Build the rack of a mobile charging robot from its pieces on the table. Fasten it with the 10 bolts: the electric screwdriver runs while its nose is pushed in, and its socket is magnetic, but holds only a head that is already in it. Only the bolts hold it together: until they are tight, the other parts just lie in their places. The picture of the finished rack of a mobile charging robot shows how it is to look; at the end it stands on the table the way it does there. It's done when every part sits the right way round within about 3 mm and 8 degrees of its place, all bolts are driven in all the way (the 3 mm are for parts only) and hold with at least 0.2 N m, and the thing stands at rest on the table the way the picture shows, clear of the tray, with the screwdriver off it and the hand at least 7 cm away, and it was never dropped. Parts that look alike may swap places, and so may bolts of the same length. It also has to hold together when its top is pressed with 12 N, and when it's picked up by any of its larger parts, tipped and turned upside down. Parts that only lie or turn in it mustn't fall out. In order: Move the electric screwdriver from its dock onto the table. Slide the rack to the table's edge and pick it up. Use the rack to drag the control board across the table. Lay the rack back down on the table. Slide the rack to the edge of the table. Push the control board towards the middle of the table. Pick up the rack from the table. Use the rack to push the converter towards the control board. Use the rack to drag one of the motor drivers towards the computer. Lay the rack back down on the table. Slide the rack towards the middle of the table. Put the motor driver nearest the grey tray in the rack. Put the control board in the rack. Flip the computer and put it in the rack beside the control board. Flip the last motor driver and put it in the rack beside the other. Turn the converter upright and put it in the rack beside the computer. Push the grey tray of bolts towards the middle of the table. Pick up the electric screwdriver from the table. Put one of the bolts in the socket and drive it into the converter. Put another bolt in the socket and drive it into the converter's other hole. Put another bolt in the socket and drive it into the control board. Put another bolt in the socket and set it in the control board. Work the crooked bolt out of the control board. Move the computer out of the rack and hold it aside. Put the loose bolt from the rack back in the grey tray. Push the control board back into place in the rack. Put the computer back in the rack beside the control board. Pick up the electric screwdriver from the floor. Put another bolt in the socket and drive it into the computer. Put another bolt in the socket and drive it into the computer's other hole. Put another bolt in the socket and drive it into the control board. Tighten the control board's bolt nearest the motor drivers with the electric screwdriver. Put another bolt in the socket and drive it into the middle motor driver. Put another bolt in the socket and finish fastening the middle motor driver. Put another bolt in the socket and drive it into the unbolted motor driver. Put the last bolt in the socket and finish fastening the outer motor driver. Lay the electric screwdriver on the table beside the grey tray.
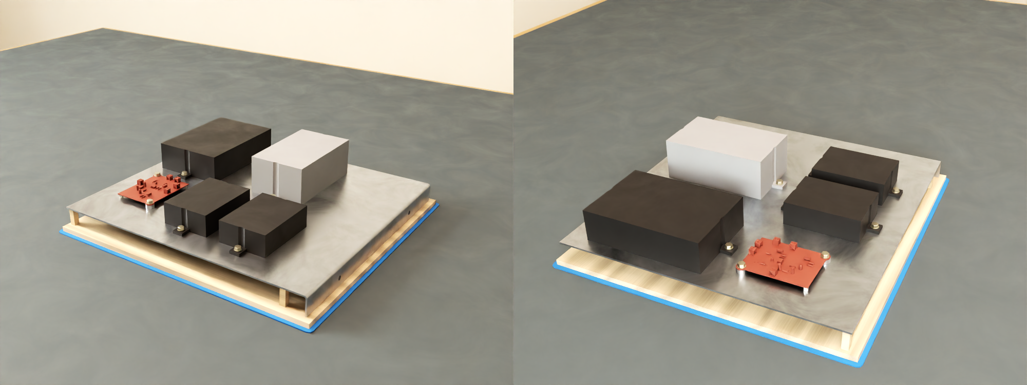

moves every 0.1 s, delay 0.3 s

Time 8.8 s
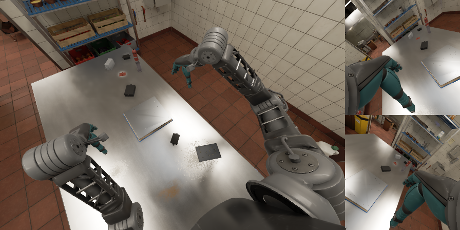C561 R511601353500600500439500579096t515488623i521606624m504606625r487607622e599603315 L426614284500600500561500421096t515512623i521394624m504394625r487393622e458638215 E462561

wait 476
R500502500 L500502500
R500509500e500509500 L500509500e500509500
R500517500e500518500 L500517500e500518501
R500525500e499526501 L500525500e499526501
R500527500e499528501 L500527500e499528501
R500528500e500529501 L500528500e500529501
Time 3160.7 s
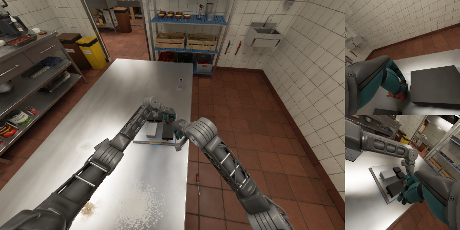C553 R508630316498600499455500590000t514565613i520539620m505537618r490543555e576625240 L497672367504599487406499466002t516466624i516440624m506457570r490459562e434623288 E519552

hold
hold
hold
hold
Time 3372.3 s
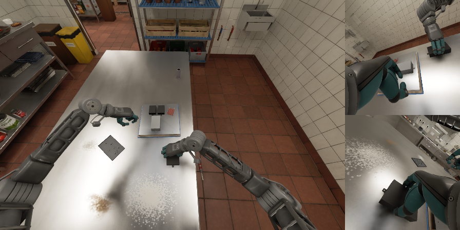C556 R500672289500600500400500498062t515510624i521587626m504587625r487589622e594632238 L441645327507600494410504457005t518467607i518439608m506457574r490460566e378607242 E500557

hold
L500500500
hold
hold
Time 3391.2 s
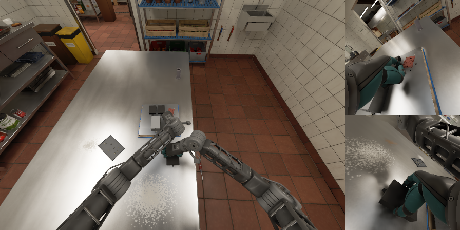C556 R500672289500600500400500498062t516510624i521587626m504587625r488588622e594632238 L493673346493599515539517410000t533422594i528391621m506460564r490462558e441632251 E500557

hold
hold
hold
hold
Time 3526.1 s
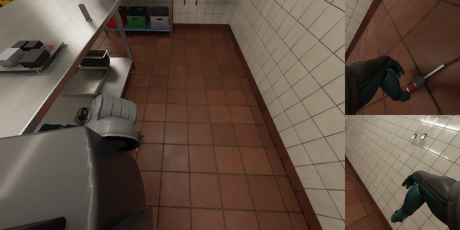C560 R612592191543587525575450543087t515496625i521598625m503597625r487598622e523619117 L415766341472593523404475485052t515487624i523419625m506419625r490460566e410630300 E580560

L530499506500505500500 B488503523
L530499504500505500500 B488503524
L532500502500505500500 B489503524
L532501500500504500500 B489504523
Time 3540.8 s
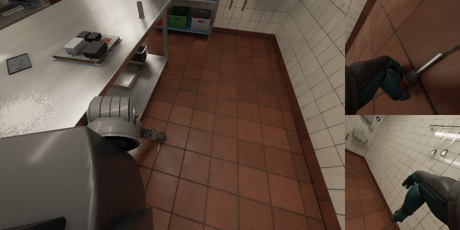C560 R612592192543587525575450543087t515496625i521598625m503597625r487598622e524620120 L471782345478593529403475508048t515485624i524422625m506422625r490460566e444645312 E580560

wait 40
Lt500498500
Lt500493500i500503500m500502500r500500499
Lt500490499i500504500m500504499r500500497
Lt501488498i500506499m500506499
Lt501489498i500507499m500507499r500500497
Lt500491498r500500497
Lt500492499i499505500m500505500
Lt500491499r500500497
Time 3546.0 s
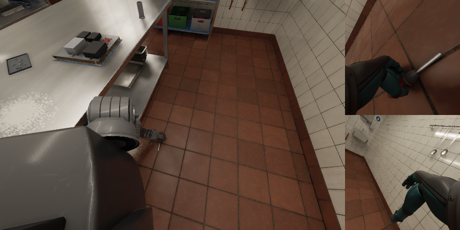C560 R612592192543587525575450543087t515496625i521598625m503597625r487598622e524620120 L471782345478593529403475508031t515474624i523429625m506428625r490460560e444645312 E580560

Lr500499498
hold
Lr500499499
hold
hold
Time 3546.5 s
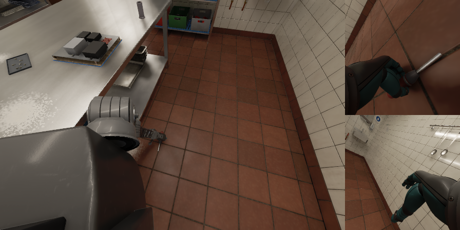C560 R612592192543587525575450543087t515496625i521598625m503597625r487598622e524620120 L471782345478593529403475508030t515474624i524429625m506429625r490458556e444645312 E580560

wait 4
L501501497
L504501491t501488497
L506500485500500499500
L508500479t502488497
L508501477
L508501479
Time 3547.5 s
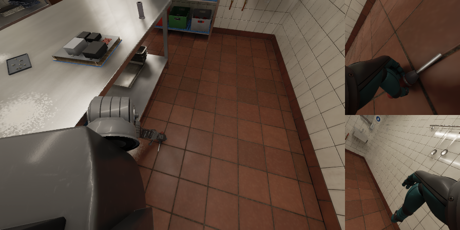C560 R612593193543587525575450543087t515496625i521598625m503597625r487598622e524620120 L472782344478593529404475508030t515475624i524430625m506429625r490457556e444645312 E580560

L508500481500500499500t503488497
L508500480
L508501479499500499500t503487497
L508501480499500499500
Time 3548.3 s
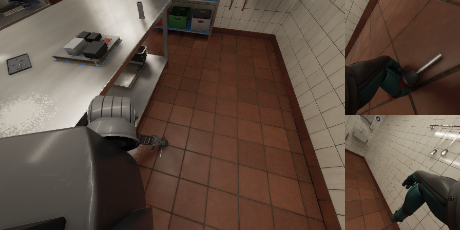C560 R612593193543587525575450543087t515496625i521598625m503597625r487598622e524620120 L477782330480594529403477508030t515475624i524430625m506429625r490457556e439646303 E580560

L508500480499500499500t503488497
L508500480
L508500479t503487497
L508500480
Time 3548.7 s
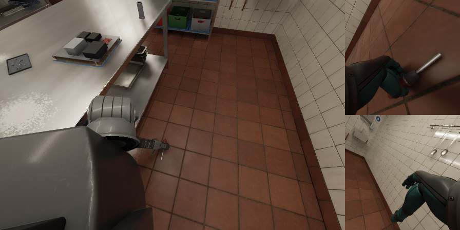C560 R612593193543587525575450543087t515496625i521598625m503597625r487598622e524620120 L480782323481594529403478509030t515475624i524430625m506429625r490457556e439647298 E580560

L507500481500500499500t503488497
L507500483t503487497
L506500486
L504500491
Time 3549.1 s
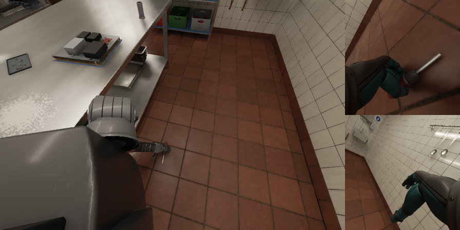C560 R612593192543587525575450543087t515496625i521598625m503597625r487598622e524620120 L483782316482594529403479509030t515475624i524430625m506429625r490457556e439647293 E580560

hold
Lm499506498
hold
hold
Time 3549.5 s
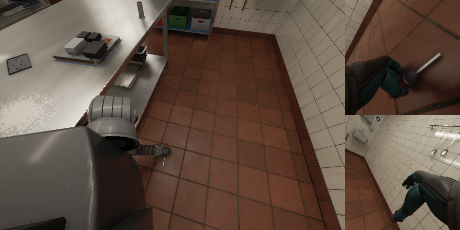C560 R612592192543587525575450543087t515496625i521598625m503597625r487598622e524620120 L484782312482594529403479509030t515475624i524430625m506429625r490457556e440647289 E580560

hold
hold
hold
hold
hold
hold
hold
hold
hold
hold
Lm500506498
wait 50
Lt502489498i499504500m500505498
Lt501496499i500502500m500502499
Lt500501500i500499500m500499500
Lt500503500i500497500m500497500
Lt500504500i500495500m500495500
Lt500507500i500495500m500495500r500501504
Lr500502506
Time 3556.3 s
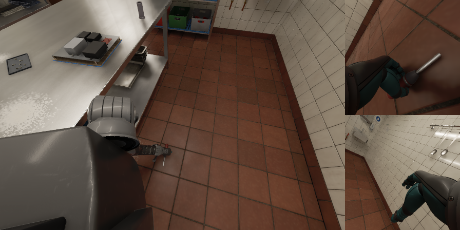C560 R612592192543587525575450543087t515496625i521598625m503597625r487598622e524620120 L484782312483594529403479509033t515476624i524429625m506429625r490457556e440647289 E580560

Lr500502508
hold
Lr500500504
Lr500500502
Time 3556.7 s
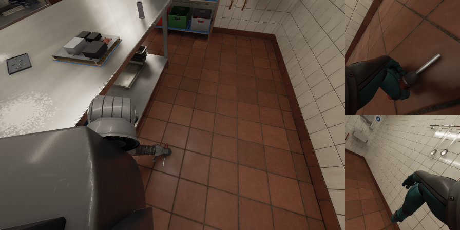C560 R612592192543587525575450543087t515496625i521598625m503597625r487598622e524620120 L484782311483594529403479509044t515483624i524423625m506423625r490459560e440647289 E580560

hold
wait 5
L501500501498501499500
L501500503495501498500
L500500506493501497500
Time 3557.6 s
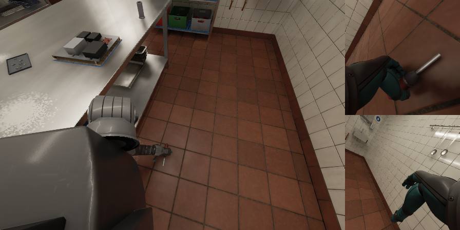C560 R612592192543587525575450543087t515496625i521598625m503597625r487598622e524620120 L484782312483594529403479509045t515484624i524423625m506423625r490460565e440647289 E580560

L499500508492500497500
L498500507491500497500
L498501506490501497500
L498501505491501498500
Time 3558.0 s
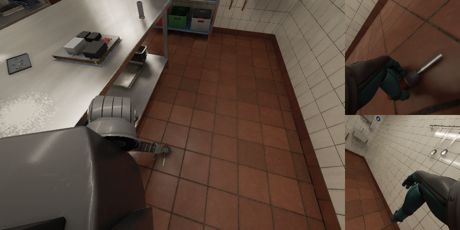C560 R612592192543587525575450543087t515496625i521598625m503597625r487598622e524620120 L485782313486596522402483511045t515484624i524423625m506423625r490460565e439647295 E580560

L499501506491501498500
L499501506492501498500
L499502505495500498500
L500502502497500499500
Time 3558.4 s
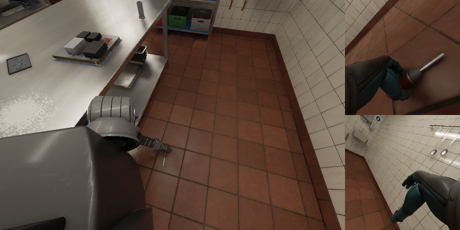C560 R612592192543587525575450543087t515496625i521598625m503597625r487598622e524620120 L484782315490599510402488514045t515484624i524423625m506423625r490460565e441646306 E580560

L500502499
hold
hold
hold
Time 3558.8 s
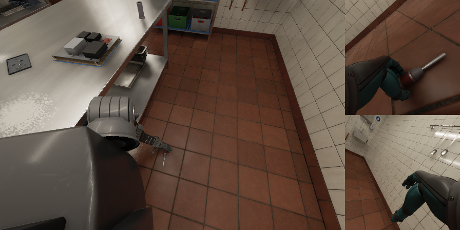C560 R612592192543587525575450543087t515496625i521598625m503597625r487598622e524620120 L484783316492600503401491515045t515484624i524423625m506423625r490460565e446646309 E580560

hold
hold
hold
Lt500498500i500501500m500501500
Lt501491499i500504499m500504499r500500499
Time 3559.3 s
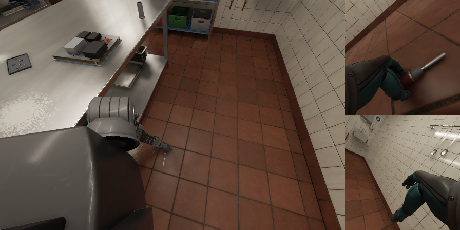C560 R612592192543587525575450543087t515496625i521598625m503597625r487598622e524620120 L484783316492600503402491515045t515484624i524423625m506423625r490460565e447646309 E580560

Lt501485498i499508499m500507499r500500497
Lt501482497i499510499m500509498
Lt500490498i500506499m500506499r500500497
Lt501489497i500507498m500506498r500500497
hold
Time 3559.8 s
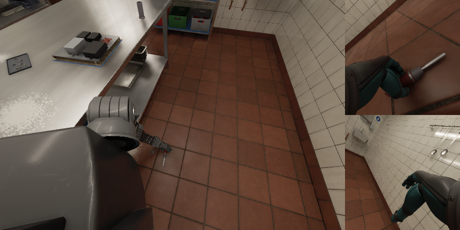C560 R612592192543587525575450543087t515496625i521598625m503597625r487598622e524620120 L484783316492600503402491515032t516474623i523428625m506428624r490460564e447646309 E580560

Lt501486497i499509499m500508498r500500497
hold
Lr500499497
Lt501485496m500508498
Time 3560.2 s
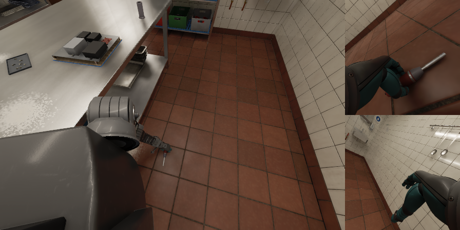C560 R612592192543587525575450543087t515496625i521598625m503597625r487598622e524620120 L484783316492600503402491515030t516474623i524429624m506429624r490460560e447646309 E580560

hold
Lr500499499
hold
Lr500499499
hold
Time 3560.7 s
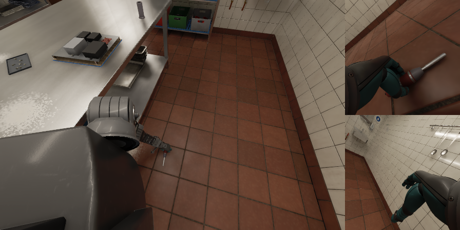C560 R612592192543587525575450543087t515496625i521598625m503597625r487598622e524620120 L484783316492600503402491515030t516474623i523429625m506429625r490458557e447646309 E580560

hold
hold
hold
hold
Li499509498
hold
hold
hold
hold
hold
hold
hold
hold
hold
hold
Lt502484496
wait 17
R500499500 L499499500
R500493500e500493500 L499493500e500493500
R499485500e500485500 L499485500e501485499
R500479500e499478500 L501477500t501484496m499507498e502478499
R500479500e499478500 L502476500e501477500
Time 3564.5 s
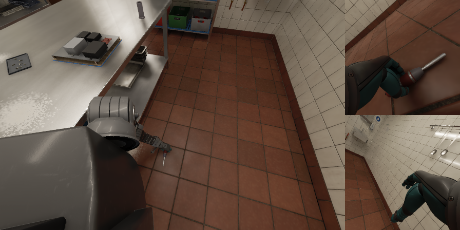C560 R612592192543587525575450543087t515496625i521598625m503597625r487598622e524620120 L484783316492600503402491515030t516474624i523429625m506429625r490457556e446646309 E580560

R501483500e499482500 L502481500e501482500
R500491500 L500490500
L500497500
Lm500506499
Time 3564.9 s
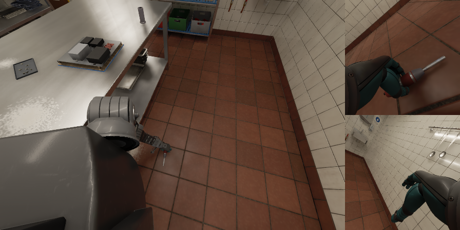C560 R609595194543587525575450544087t515496625i521598625m503597625r487598622e521623121 L480785316492600503401491514030t516475624i523429625m506430624r490457556e443650309 E580560

hold
Lt500484496
Lm500507498
hold
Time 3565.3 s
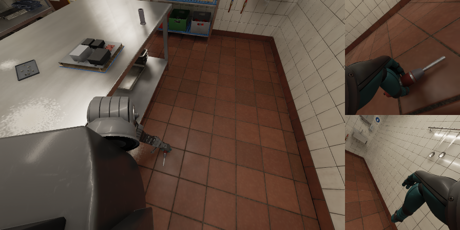C560 R610593190543587525575450543087t515496625i521598625m503597625r487598622e521621118 L482783314492600503402491515030t516474624i523429625m506430625r490457556e444647308 E580560

hold
B502499500
B510496500
B523490500
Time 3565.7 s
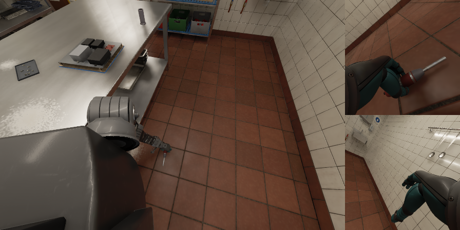C560 R610593190543587525575450543087t515496625i521598625m503597625r487598622e521620118 L482783314492600503402491515030t516474624i523429625m506430625r490457556e444647308 E580560

B536482500
B547477500
B554475500
B556474500
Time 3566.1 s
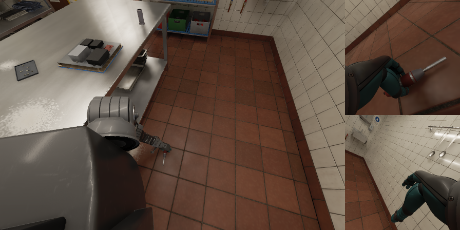C560 R610598194543587525575450543087t515496625i521598625m503597625r487598622e521625121 L480788318491600503402491515030t515475624i523429625m506430625r490457556e443651311 E580560

B552476500
B544480500
B532485500
B518491500
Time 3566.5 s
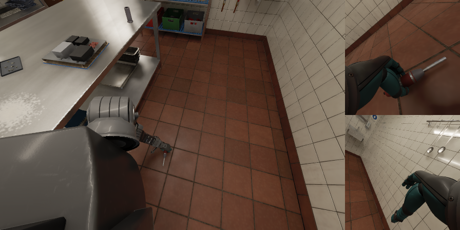C560 R615593192543587525575450543087t515496625i521598625m503597625r487598622e523620120 L487783315492600503401492515030t515474624i523429625m506430625r490457556e445647309 E580560

hold
hold
hold
Lt502484496
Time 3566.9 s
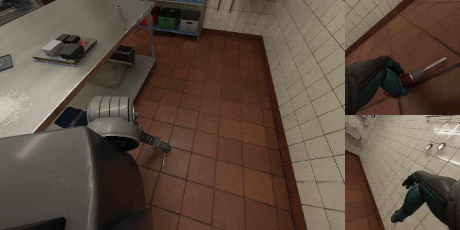C560 R611592191543587525575450543087t515496625i521598625m503597625r487598622e521620119 L484783315492600503402492515030t515474624i523429625m506430625r490457556e443646309 E580560

hold
hold
hold
hold
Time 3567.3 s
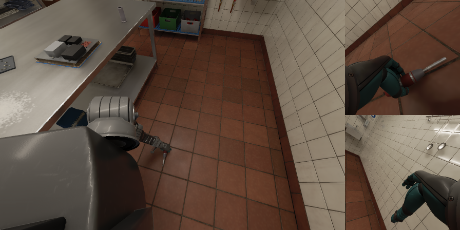C560 R606597191543587524576450542087t515496625i521598625m503597625r487598622e516624121 L479787318492600503402491517030t516475624i523429625m506430625r490457556e442651311 E580560

Lt501484496
hold
hold
hold
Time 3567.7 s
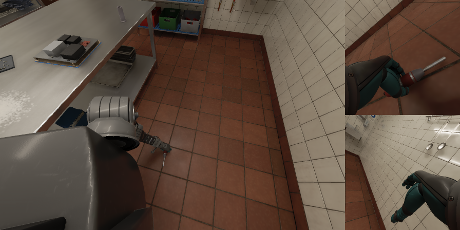C560 R605597192544587524576450542087t515496625i521598625m503597625r487598622e516624121 L480787318492600503402491517030t516475624i523429625m506430625r490457556e442651312 E580560

L500499500
hold
hold
hold
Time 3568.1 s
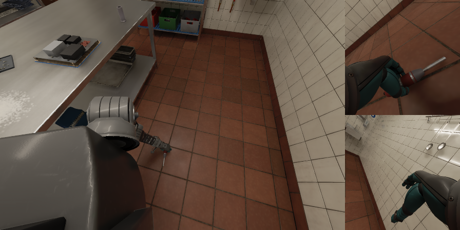C560 R610592191543587525575450543087t515496625i521598625m503597625r487598622e521620119 L482783315492600503402491515030t516475624i523429625m506430625r490457556e444646308 E580560

hold
hold
Lt500484495
hold
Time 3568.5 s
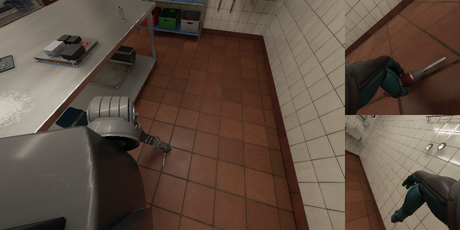C560 R606597191544587524576450542087t515496625i521598625m503597625r487598622e516624121 L480787318492600503402491517030t516475624i523429625m506430625r490457556e442651312 E580560

hold
Lt501484496
hold
hold
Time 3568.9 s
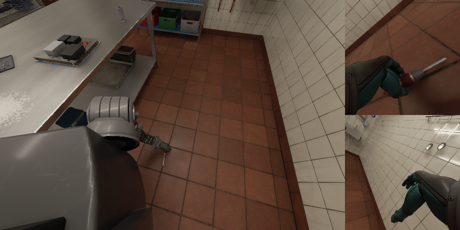C560 R606597191544587524576450542087t515496625i521598625m503597625r487598622e516624121 L480787318492600503402491517030t515474624i523429625m506430625r490457556e442651312 E580560

hold
hold
hold
hold
hold
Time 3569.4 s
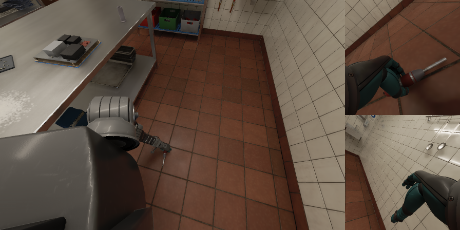C560 R606597191544587524576450542087t515496625i521598625m503597625r487598622e516624121 L480787318492600503402491517030t515475624i523429625m506430625r490457556e442651312 E580560

hold
hold
hold
hold
hold
hold
hold
Lt502484496
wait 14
Lt501484496
hold
hold
hold
hold
hold
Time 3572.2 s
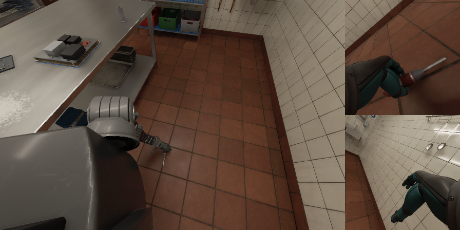C560 R606597191544587524576450542087t515496625i521598625m503597625r487598622e516624121 L480787318492600503402491517030t516475624i523429625m506430625r490457556e442651312 E580560

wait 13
Lm500506499
hold
Lt500484495
Lm500507498
hold
Lt501484496
hold
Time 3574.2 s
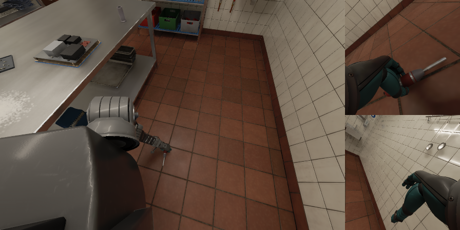C560 R606597191544587524576450542087t515496625i521598625m503597625r487598622e516624121 L480787318492600503402491517030t515474624i523429625m506429625r490457556e442651312 E580560

Lt502484496
hold
hold
hold
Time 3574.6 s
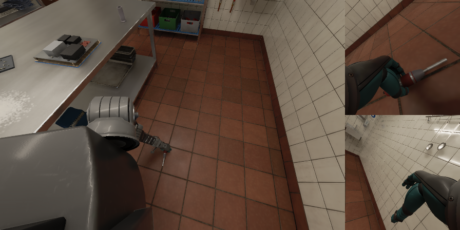C560 R606597191544587524576450542087t515496625i521598625m503597625r487598622e516624121 L480787318492600503402491517030t515474624i523429625m506429625r490457556e442651312 E580560

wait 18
Lt502484496
hold
hold
hold
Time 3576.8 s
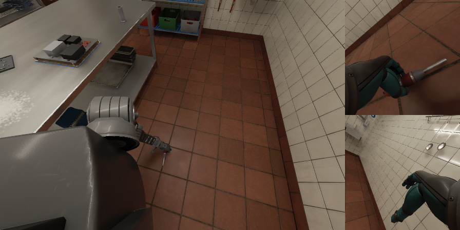C560 R606597191544587524576450542087t515496625i521598625m503597625r487598622e516624121 L480787318492600503402491517030t515474624i523429625m506429625r490457556e442651312 E580560

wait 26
R500501500 L500500500
R500507500e500507500 L500506500e501507500
R500515500e500515500 L501514500t501484496e500516500
R500521500e501522500 L501521501e498522501
R500521500e502522500 L500521501e497523502
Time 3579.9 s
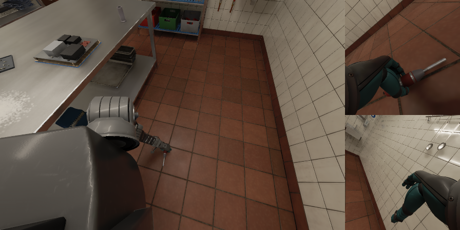C560 R606597191544587524576450542087t515496625i521598625m503597625r487598622e516624121 L480787318492600503402491517030t516474624i523429625m506429625r490457556e442651312 E580560

R500516500e501517500 L499516501e497518502
R500508501 L499508500
hold
L500500499m500508497
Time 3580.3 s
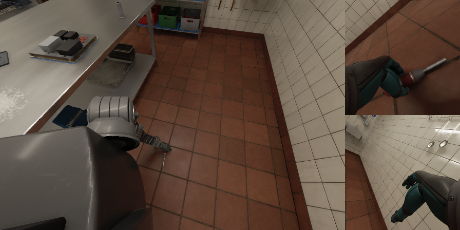C559 R615594194543587525575450543087t515496625i521598625m503597625r487598622e526621122 L487784318492600503401491515030t516474624i523429625m506429625r490457556e449648311 E580560

hold
hold
Li500508498
hold
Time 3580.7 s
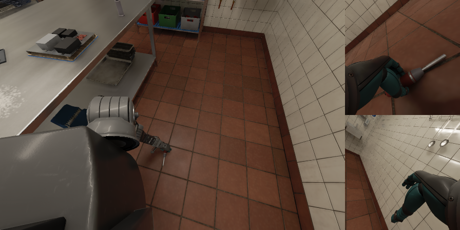C560 R611594192543587525575450543087t515496625i521598625m503597625r487598622e522621120 L483784316492600503402491515030t516474624i523429625m506429625r490457556e446647309 E580560

hold
hold
hold
hold
Lt501491498i499504499m500504499
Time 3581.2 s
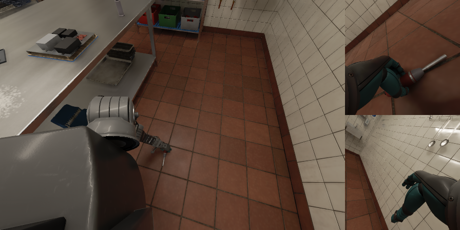C560 R611594192543587525575450543087t515496625i521598625m503597625r487598622e522621120 L484784316492600503402491515030t515475624i524430625m506430625r490457556e446647309 E580560

Lt500499500i500501500m500501500
Lt500502500i500498500m500498500
Lt500504500i500496500m500496500
Lt500504500i500496500m500496500
Lt500504500
Lt500503500r500502505
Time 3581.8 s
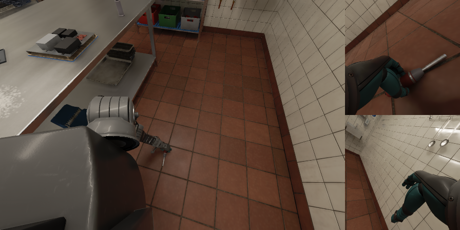C560 R611594192543587525575450543087t515496625i521598625m503597625r487598622e522621120 L484784316492600503402491515034t515477624i524428625m506428625r490457556e446647309 E580560

Lt500502500r500503506
L500501499r500502508
L500501495t500501500
L499501492r500500504
